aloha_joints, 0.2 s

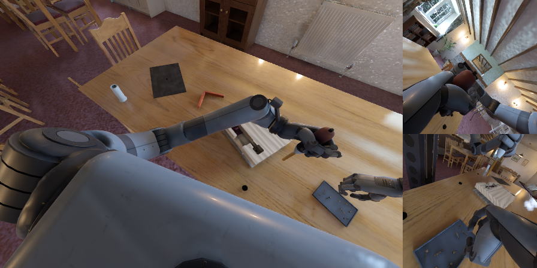R joints -10 60 10 91 96 -97 -81, 350 -490 69, -20 0 -98, 18 98 -4, 3, tips 17 32 107, 25 60 109, 6 44 75, -13 40 67. L joints 30 9 -44 105 105 -55 30, 314 -238 313, -87 -49 4, -49 87 -3, 0, tips 38 -58 105, 24 -36 71, 6 -35 70, -12 -32 66. Torso joints 673. Base. Head 21 62. Camera 111 22 648, 43 17 -88, 36 -93 0
[0.518, 0.165, -0.772, 1.837, 1.838, -0.956, 0.515, 0.00, 0.038, -0.058, 0.105, 0.024, -0.036, 0.071, 0.006, -0.035, 0.070, -0.012, -0.032, 0.066, -0.180, 1.050, 0.174, 1.589, 1.680, -1.687, -1.414, 0.03, 0.017, 0.032, 0.107, 0.025, 0.060, 0.109, 0.006, 0.044, 0.075, -0.013, 0.040, 0.067, 0.673, 0.000, 0.000, 0.000, 0.366, 1.086]

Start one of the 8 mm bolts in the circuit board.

[0.632, 0.120, -0.827, 1.725, 1.916, -0.932, 0.464, 0.00, 0.036, -0.064, 0.102, 0.025, -0.044, 0.056, 0.006, -0.046, 0.058, -0.013, -0.043, 0.051, -0.135, 1.054, 0.101, 1.505, 1.640, -1.715, -1.538, 0.03, 0.017, 0.033, 0.107, 0.025, 0.060, 0.109, 0.006, 0.044, 0.075, -0.013, 0.040, 0.066, 0.673, 0.000, 0.000, 0.000, 0.366, 1.086]
